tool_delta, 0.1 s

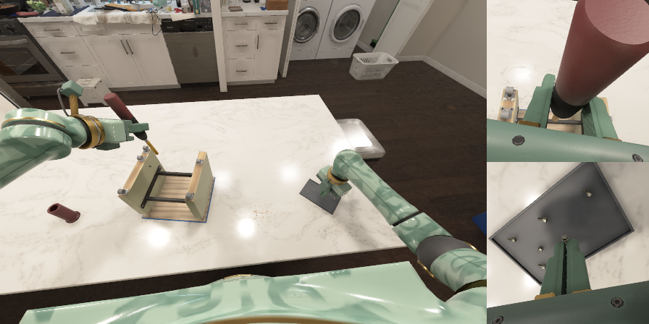R 325 639 328, 0 100 0, 46 0 -89, 2. L -295 326 376, 23 58 78, 97 -10 -22, 29. Base. Camera 680, 0 79 61, 100 0 0

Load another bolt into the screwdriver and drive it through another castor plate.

R500500500500500500499 L489547491493503498471 B500500500
